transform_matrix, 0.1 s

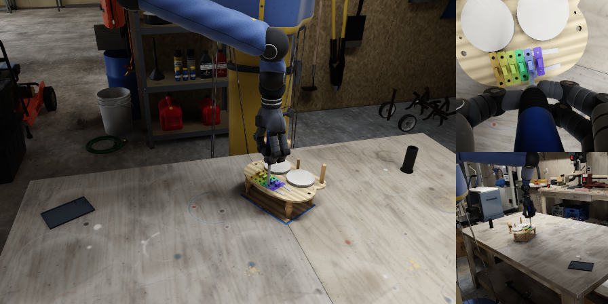R 642 189 193, 4 2 -100, 74 67 5, 9, tips 0 -18 158, 15 15 160, -15 12 160. Base. Camera 1640 344 793, -83 -24 -50, -28 96 0
matrix: -0.674 0.738 0.040 0.642 0.739 0.674 0.024 0.189 -0.009 0.046 -0.999 0.193; gripper: 0.009; thumb: 0.000 -0.018 0.158; index: 0.015 0.015 0.160; middle: -0.015 0.012 0.160
base: 0.000 0.000 0.000

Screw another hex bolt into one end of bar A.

matrix: -0.674 0.738 0.040 0.644 0.739 0.674 0.024 0.190 -0.009 0.046 -0.999 0.195; gripper: 0.001; thumb: 0.000 -0.001 0.147; index: 0.015 -0.003 0.149; middle: -0.015 0.003 0.157
